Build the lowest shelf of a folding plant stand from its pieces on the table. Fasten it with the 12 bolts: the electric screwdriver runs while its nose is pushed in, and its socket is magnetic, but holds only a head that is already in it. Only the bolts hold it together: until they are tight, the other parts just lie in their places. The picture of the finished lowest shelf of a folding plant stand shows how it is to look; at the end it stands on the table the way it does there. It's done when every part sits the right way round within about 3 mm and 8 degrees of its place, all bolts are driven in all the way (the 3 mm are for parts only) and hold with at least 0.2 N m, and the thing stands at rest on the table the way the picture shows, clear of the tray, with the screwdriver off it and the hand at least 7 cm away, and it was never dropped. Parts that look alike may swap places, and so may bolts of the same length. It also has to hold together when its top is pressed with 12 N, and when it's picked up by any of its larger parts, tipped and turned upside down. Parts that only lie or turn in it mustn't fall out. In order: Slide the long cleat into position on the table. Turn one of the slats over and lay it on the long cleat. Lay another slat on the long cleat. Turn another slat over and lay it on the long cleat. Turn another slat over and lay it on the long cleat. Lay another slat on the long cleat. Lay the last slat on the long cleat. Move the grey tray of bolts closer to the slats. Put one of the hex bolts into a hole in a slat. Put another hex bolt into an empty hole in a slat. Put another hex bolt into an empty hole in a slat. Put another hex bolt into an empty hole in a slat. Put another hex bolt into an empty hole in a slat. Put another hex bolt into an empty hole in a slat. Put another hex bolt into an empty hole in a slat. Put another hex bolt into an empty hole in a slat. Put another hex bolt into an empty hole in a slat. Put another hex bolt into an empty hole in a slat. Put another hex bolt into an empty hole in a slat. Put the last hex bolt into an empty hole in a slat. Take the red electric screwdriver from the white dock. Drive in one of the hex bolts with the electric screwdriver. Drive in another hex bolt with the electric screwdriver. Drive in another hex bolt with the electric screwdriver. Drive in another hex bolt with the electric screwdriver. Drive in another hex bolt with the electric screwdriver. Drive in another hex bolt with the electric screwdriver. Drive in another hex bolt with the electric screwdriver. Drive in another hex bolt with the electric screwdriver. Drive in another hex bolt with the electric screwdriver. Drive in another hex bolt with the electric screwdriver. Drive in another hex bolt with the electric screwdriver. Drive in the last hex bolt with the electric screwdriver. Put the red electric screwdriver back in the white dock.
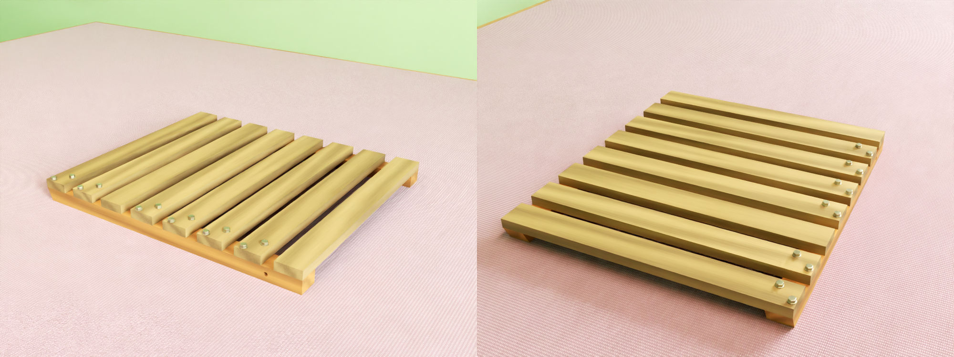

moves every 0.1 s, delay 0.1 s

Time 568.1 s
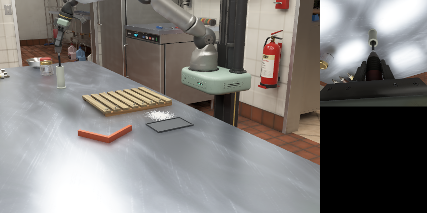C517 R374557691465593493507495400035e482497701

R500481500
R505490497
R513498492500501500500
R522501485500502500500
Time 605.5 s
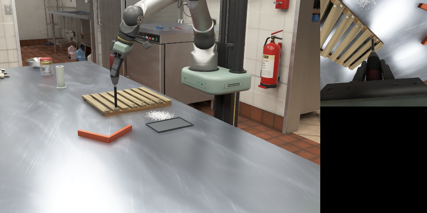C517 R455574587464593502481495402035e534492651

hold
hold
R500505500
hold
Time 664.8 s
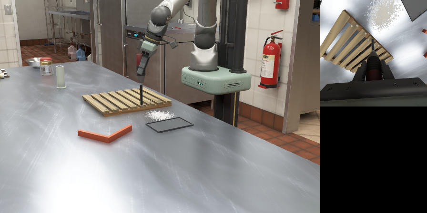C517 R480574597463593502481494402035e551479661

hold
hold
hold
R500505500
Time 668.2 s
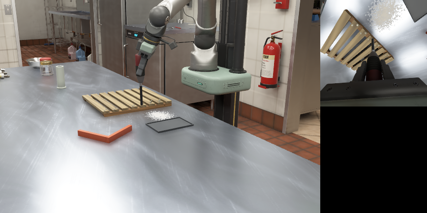C517 R480574593465593511481504402035e549487653

R496504478515499498500
R496506480515499499500
R496506484513500499500
R496502489508500499500
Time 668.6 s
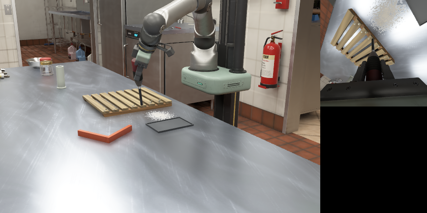C517 R478577583470587538482534408035e539509639

R497496495
R500489502497499502500
R504484509494500502500
R509483517490500502500
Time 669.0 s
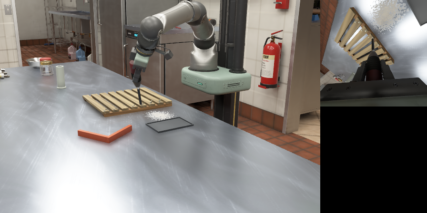C517 R477576581470585543483540410035e536515636

R513485524487500502500
R516487529485500503500e533442538
R517491533483500503500
R519495536482500503500
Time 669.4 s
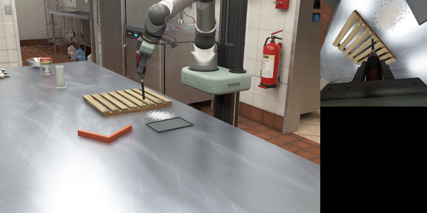C517 R482570590467591526482521404035e548491649

R518499539482500503500
R514501529488500502500
R507501513
R501500502500500500500
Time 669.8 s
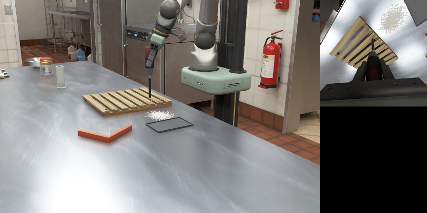C517 R489568604463593504482497402035e557472671

hold
hold
hold
hold
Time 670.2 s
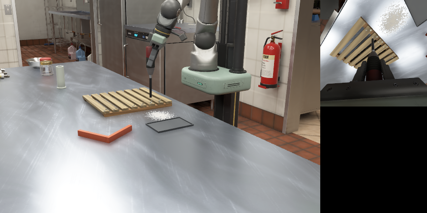C517 R489568606463593502482495402035e557472672

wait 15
R500500500
R501503498
R502505498
R502505499
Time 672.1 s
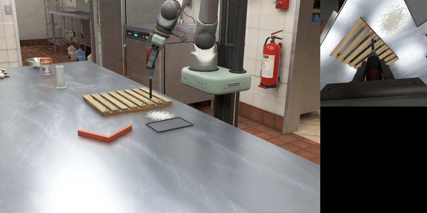C517 R490569605463593502482495402035e557472671

R501504500
R501503500
R501503500
R501502500
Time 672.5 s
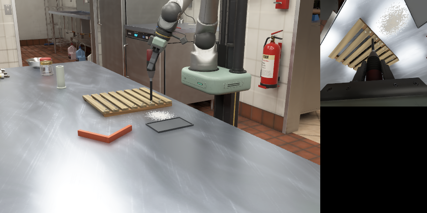C517 R490571605463593502482495402035e557473670

R501503501
hold
R500503501
R500503500
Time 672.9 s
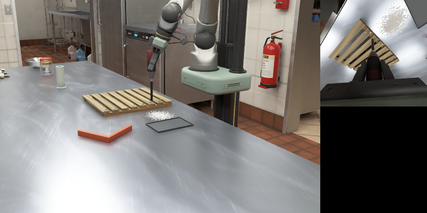C517 R491572605463593502482495402035e557473670

R500504500
hold
hold
R500504500
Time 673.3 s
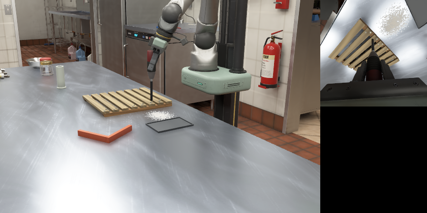C517 R490572605462593503482495402035e558473670

R500505500
R500505500
R500505500
hold
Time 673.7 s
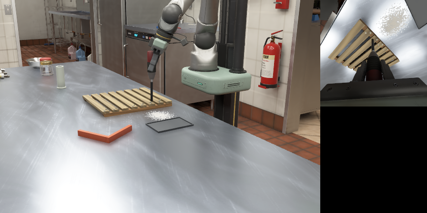C517 R491573605463593502482495402035e557473669

hold
hold
hold
hold
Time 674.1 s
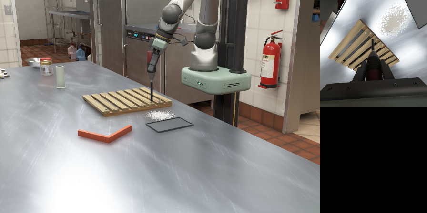C517 R491573605463593502482495402035e557473669

hold
R500503500
hold
hold
